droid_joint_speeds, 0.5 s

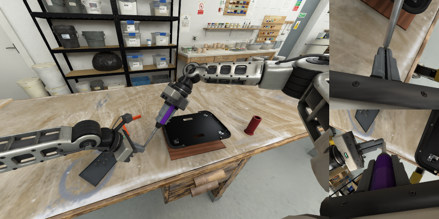R joints 105 51 -109 94 -42 67 15, 441 -137 198, -17 64 -75, 19 -73 -66, 29. L joints 83 32 -98 111 -105 43 8, 414 -38 99, 17 -60 -78, -96 -26 0, 2. Torso joints 353. Base. Head -20 35. Camera 123 -30 483, 77 -28 -57, -34 -94 0

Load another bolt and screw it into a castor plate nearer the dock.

[-0.01, -0.03, -0.05, 0.03, 0.00, -0.08, -0.01, 1.00, -0.01, 0.00, -0.01, 0.00, -0.01, -0.01, 0.00, 1.00, 0.005, 0.000, 0.000, 0.000, 0.00, 0.00]
